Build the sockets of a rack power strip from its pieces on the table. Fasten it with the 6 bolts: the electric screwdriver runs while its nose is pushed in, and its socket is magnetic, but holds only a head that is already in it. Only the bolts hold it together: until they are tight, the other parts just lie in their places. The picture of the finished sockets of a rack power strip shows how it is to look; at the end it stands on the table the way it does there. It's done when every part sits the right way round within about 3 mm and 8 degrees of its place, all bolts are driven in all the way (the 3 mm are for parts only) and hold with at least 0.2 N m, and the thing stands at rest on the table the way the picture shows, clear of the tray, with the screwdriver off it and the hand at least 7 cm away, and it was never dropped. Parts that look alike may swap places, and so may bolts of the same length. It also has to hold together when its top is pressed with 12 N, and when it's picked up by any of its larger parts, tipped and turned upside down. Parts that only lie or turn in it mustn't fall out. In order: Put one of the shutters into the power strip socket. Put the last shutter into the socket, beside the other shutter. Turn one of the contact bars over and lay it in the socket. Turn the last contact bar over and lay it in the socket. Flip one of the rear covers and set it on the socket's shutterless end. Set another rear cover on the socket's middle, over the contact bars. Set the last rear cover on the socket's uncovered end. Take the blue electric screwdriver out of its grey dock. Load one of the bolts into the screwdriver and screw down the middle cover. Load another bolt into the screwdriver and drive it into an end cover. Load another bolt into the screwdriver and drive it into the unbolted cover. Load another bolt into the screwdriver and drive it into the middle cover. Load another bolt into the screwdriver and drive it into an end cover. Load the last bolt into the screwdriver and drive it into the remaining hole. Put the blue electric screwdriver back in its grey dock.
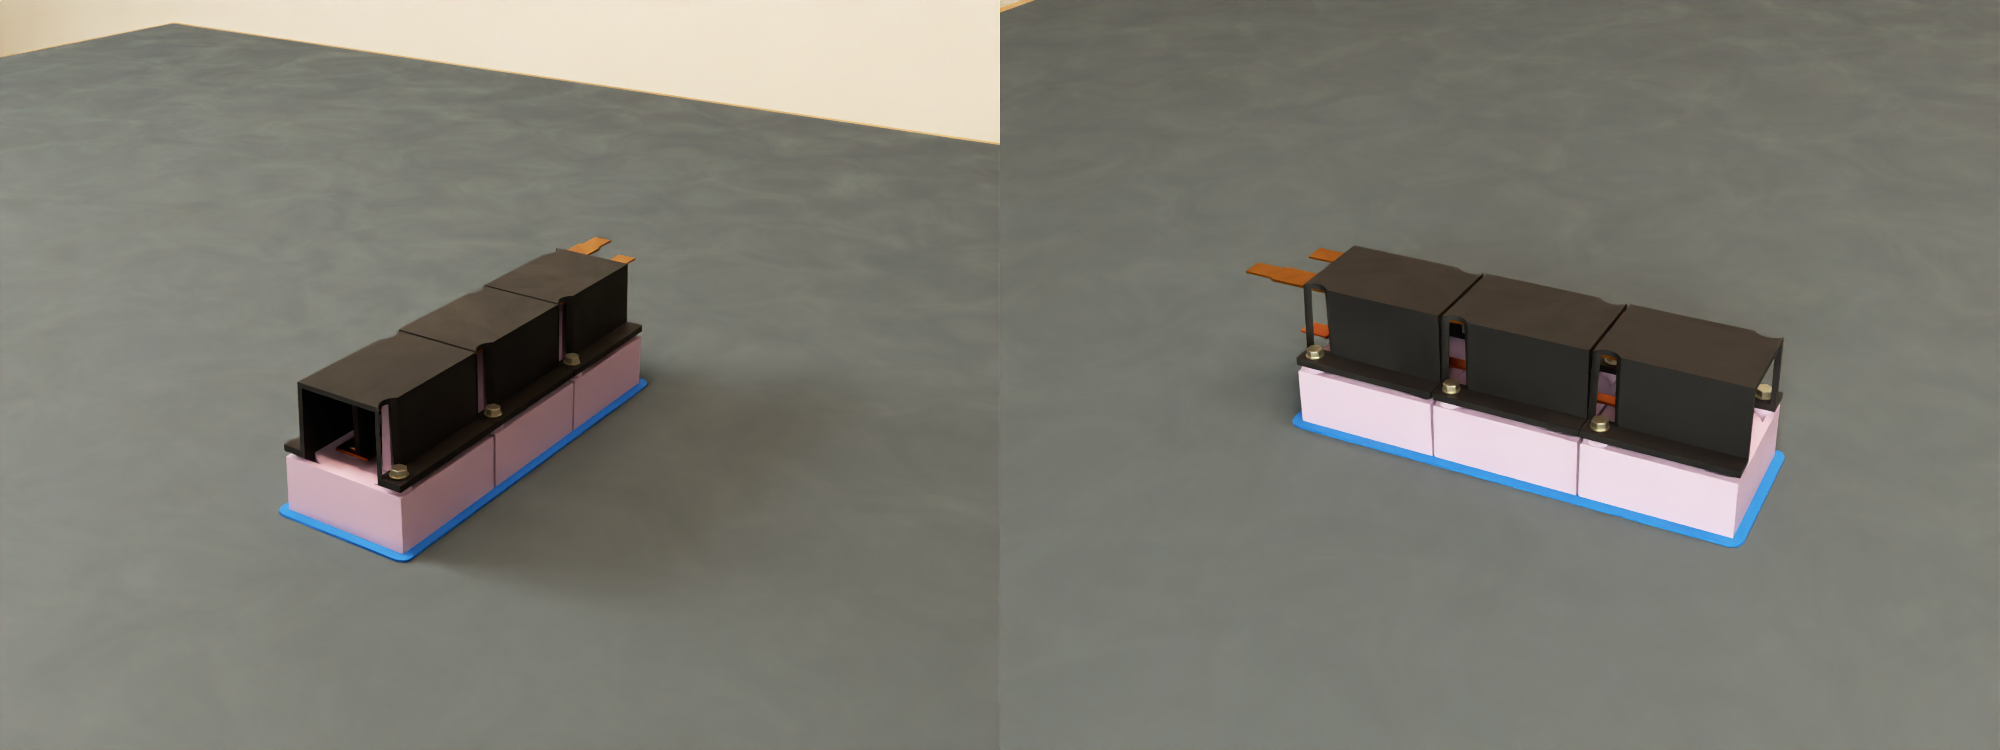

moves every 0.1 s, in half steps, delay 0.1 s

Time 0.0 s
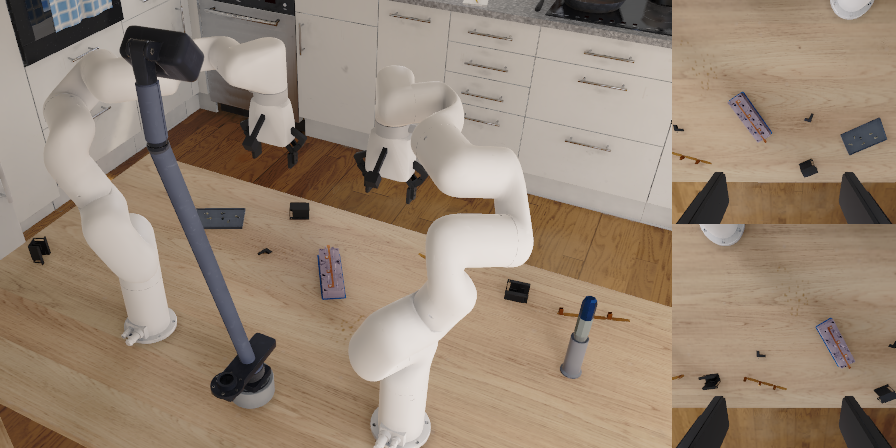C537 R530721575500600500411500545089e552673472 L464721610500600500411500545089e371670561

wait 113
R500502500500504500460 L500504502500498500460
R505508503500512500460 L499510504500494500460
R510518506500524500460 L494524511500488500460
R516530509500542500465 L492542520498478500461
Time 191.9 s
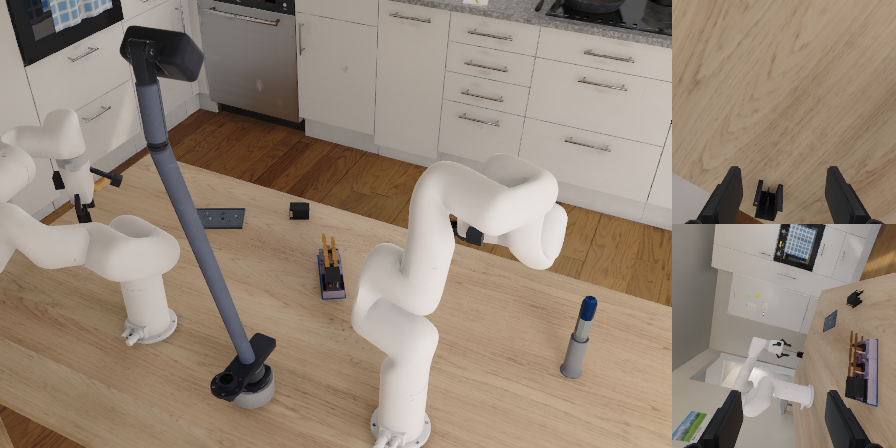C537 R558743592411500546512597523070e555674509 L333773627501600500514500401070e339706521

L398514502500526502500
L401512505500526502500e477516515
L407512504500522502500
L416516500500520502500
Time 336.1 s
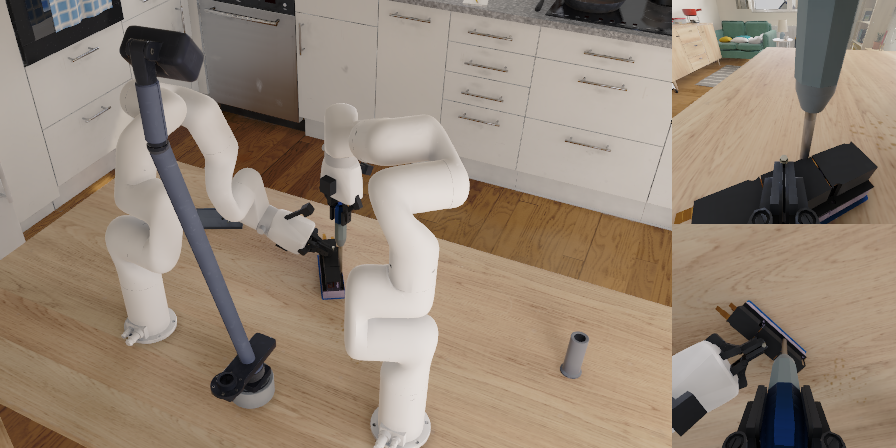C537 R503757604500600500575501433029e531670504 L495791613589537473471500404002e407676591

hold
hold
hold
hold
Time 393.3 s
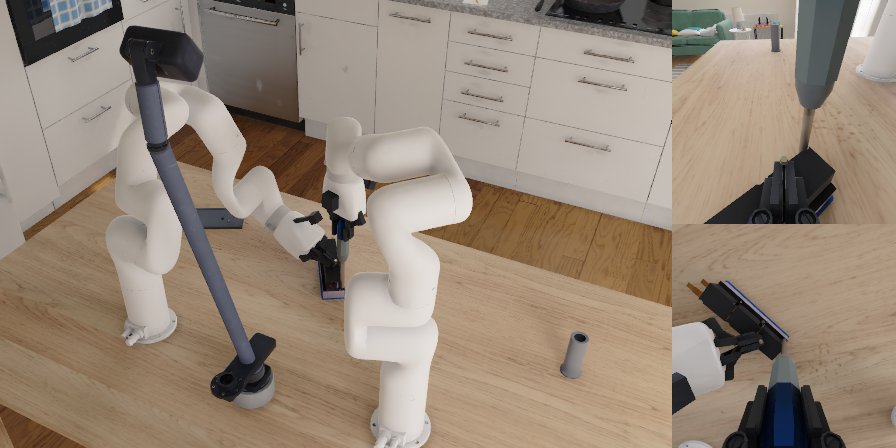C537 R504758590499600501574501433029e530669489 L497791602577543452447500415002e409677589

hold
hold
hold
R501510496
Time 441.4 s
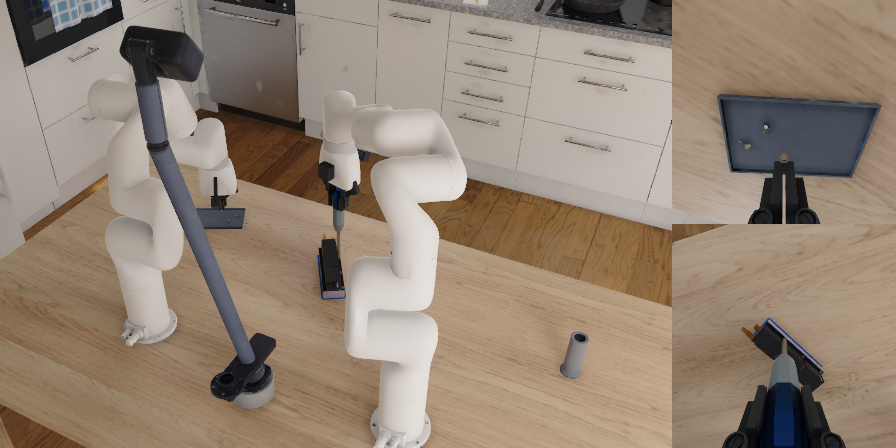C537 R502756619500600500575500434029e532675518 L418798675501599515400502492002e396673588

L556466465482482475500
L571462458477478470500
L578460452472476467500
L583456449470474468500
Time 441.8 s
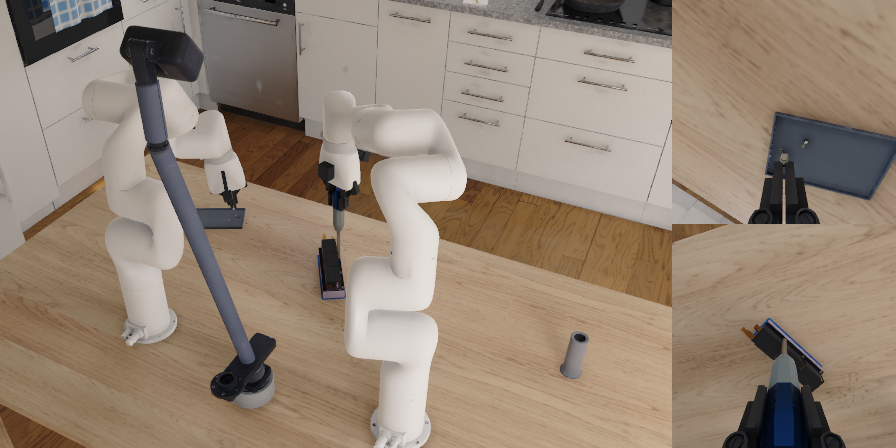C537 R501756619500600500575500434029e532675518 L430790668518598504404518477002e394671582

L581454451466474468500
L587452448464474469500
L586458444463476469500
L586470446461476470500
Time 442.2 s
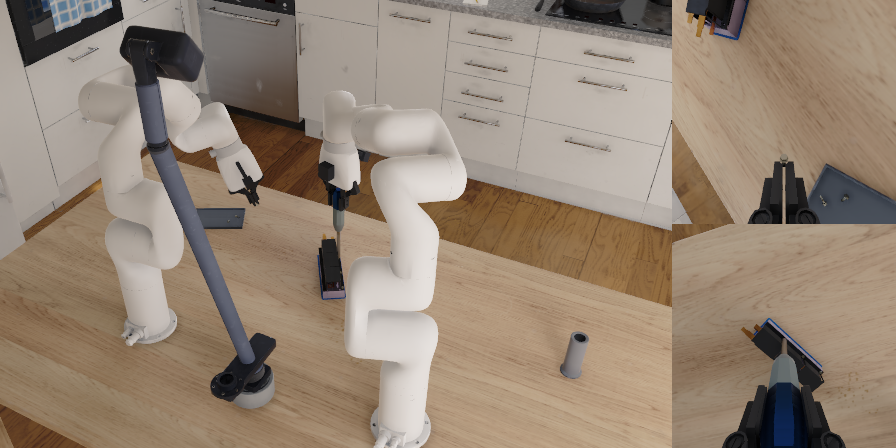C537 R502756619500600500575500434029e532675518 L447781657539591487416530454002e394670579

L583486447457476471500
L585502447453478471500
L588512444453480473500
L590518443452482476500
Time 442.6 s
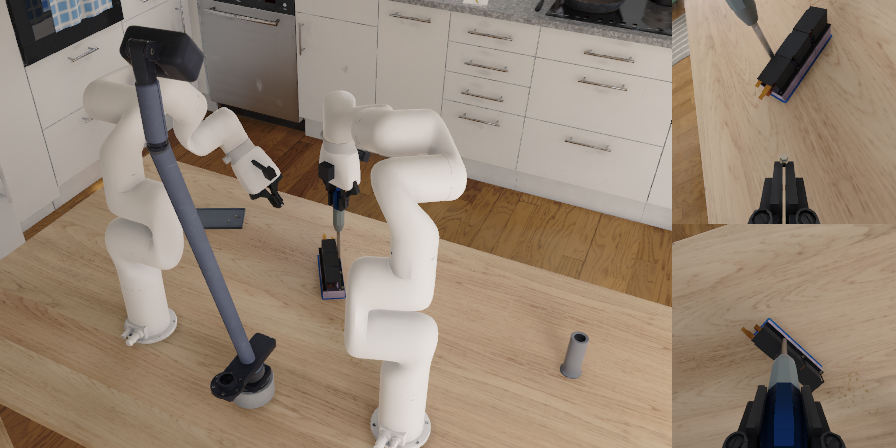C537 R502756619499600500575500434029e532675518 L465779646559575470431527432002e397672585

L592518443450482476500
L588520444450484478500e538528553
L581524447453486480500
L571530452460490484500
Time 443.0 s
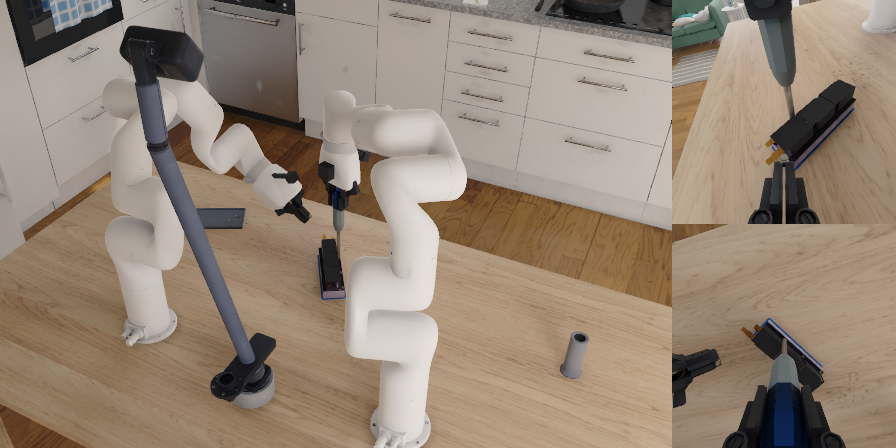C537 R501756619500600500575500434029e532675518 L484782635574551456444510418002e404678596

L553534464471494490500
L536534478
L516532490496498499500
L504522499
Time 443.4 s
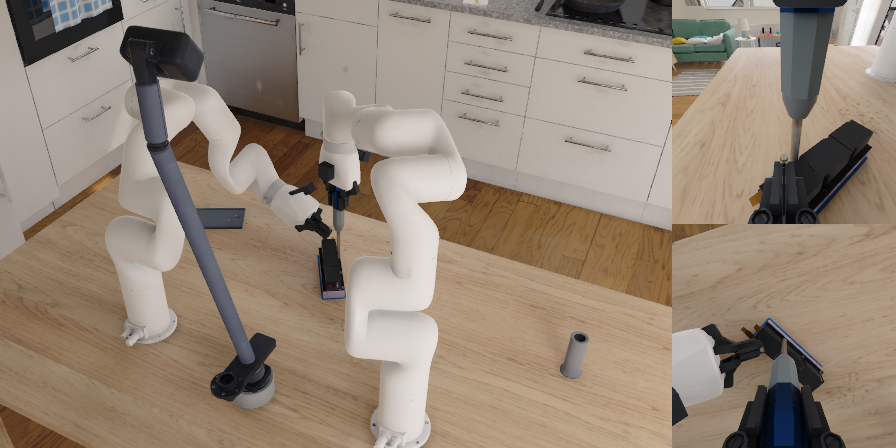C537 R501756619500600500575500434029e532675518 L494789628578538451447499415002e409683603

L499516496
L498506500
L496508501
hold
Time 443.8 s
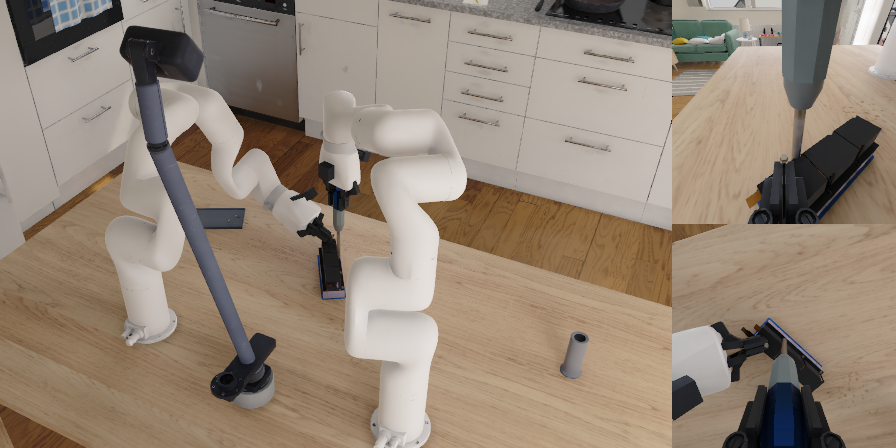C537 R502756619499600500575500434029e532675518 L494791628579537451447500415002e410684604

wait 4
R500502500
R500504500
R500506500
R500508500
R500510498
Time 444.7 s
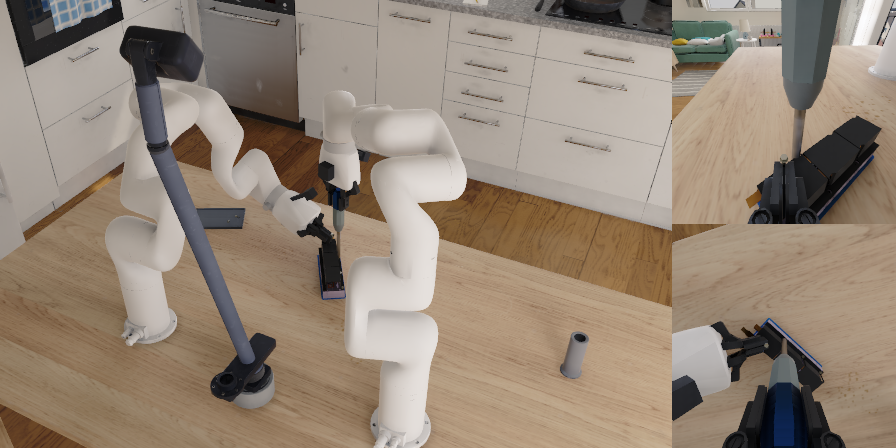C537 R501757619500600500575500434029e532675519 L494791628579537451447500415002e410684604

hold
R502508498
R502510498
R501510496
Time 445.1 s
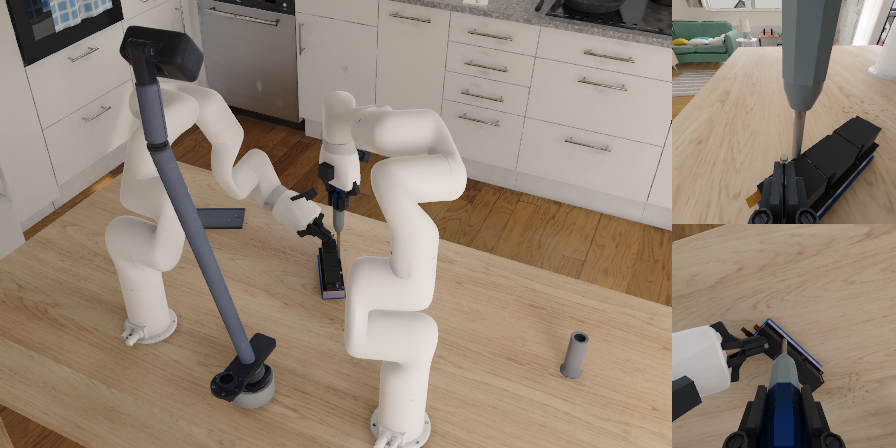C537 R502757619499600500575500434029e532675518 L494791628579537451447500415002e410684604

hold
hold
hold
hold
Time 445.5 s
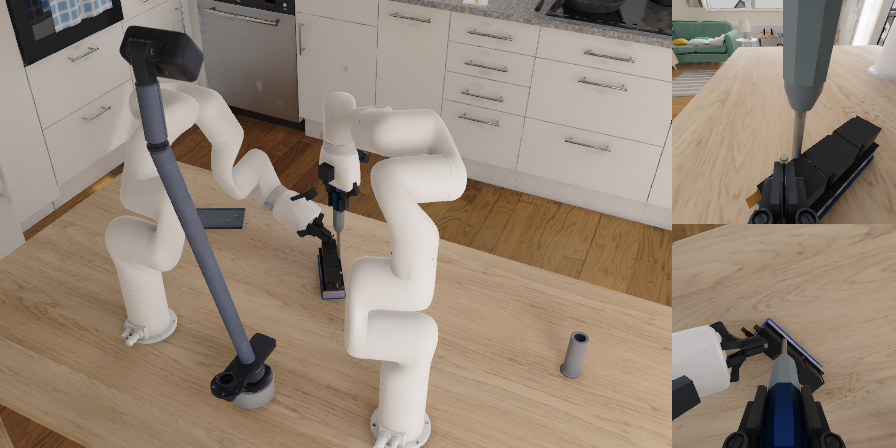C537 R501757619500600501575501434029e532674518 L494791628579537451447500415002e410684604

hold
hold
hold
R502510498
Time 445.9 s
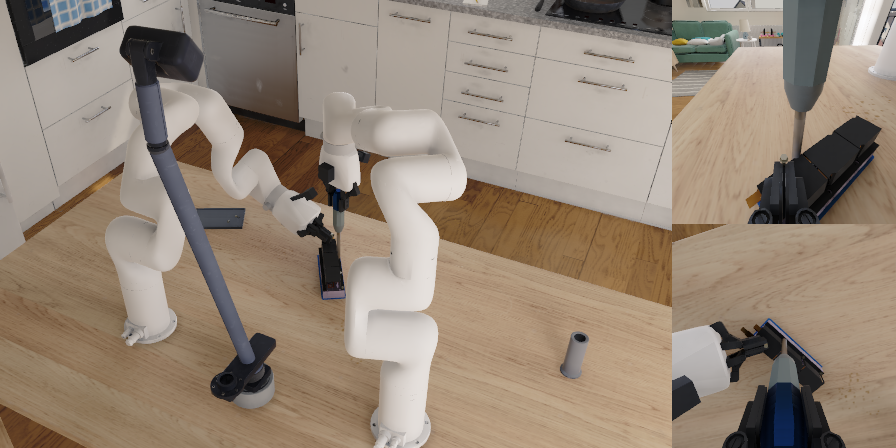C537 R502757619499600501575501434029e532674518 L494791628579537451447500415002e410684604

hold
hold
R502510498
hold
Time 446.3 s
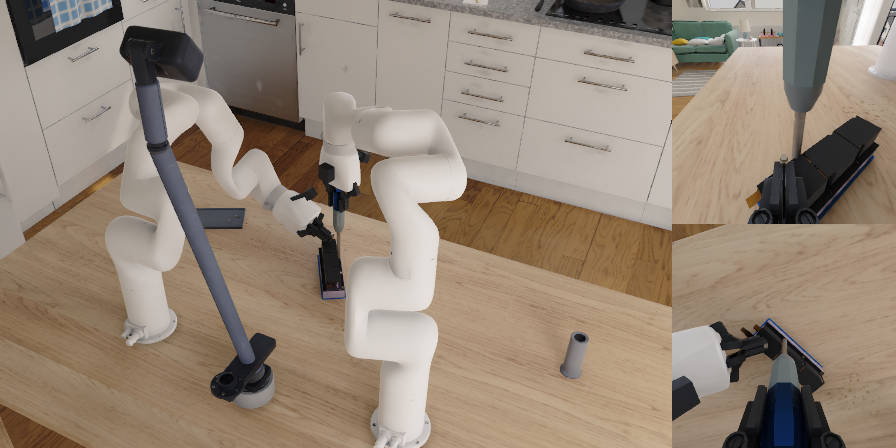C537 R502757619499600500575501434029e532674518 L494791628579537451447500415002e410684604

R501512496
hold
hold
hold
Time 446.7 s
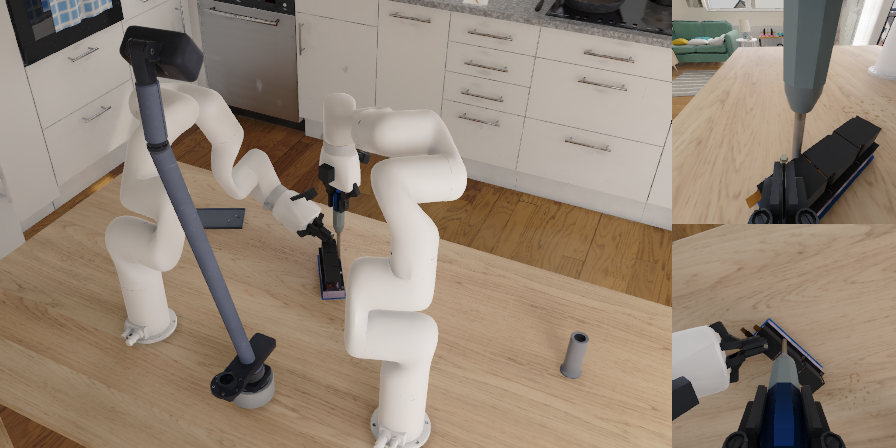C537 R502757619499600501575501434029e532674518 L494791628579537451447500415002e410684604

hold
R502512498
hold
hold
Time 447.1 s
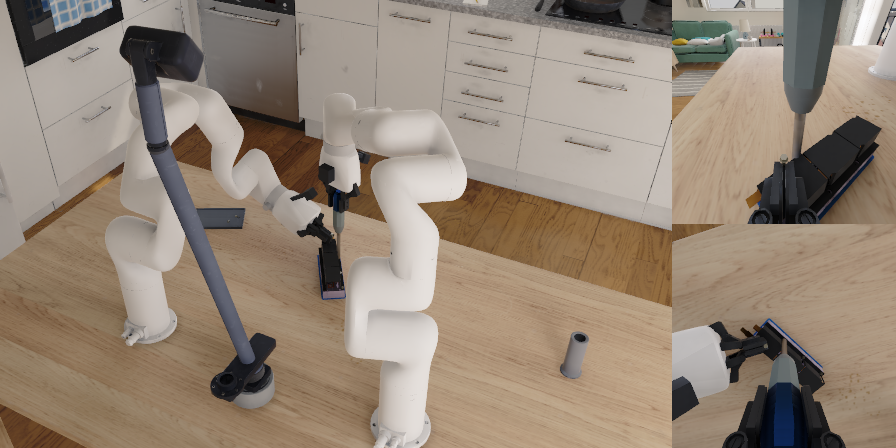C537 R502758619499600501575501434029e532674518 L494791628579537451447500415002e410684604

hold
hold
hold
hold
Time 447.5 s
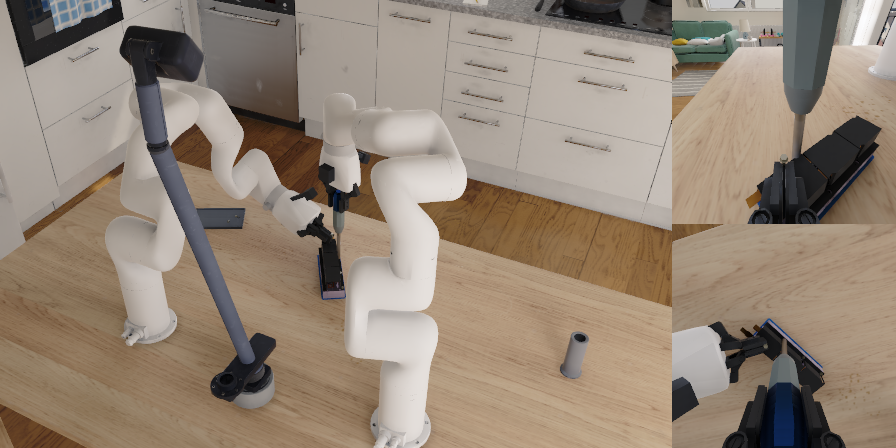C537 R502758619499600501575501434029e532674518 L494791628579537451447500415002e410684604

R502512498
hold
hold
hold
